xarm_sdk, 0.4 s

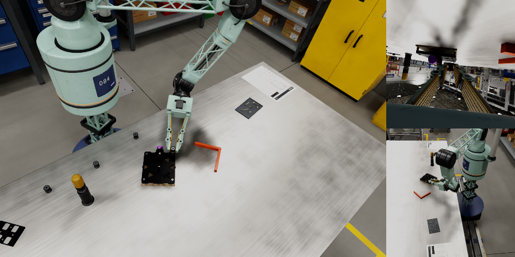R 537 -41 70, 39 -87 -31, 91 41 0, 23. Base. Camera 876 -629 1011, -26 59 -76, 86 50 9
arm.set_servo_cartesian([536.8, -41.1, 69.8, -179.5, 71.8, 114.8])
arm.set_gripper_position(111)
base.move(0.0, 0.0, 0.0)

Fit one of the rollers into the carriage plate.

arm.set_servo_cartesian([538.6, -45.1, 60.1, -179.6, 71.8, 114.8])
arm.set_gripper_position(50)
base.move(0.1, 0.0, 0.0)
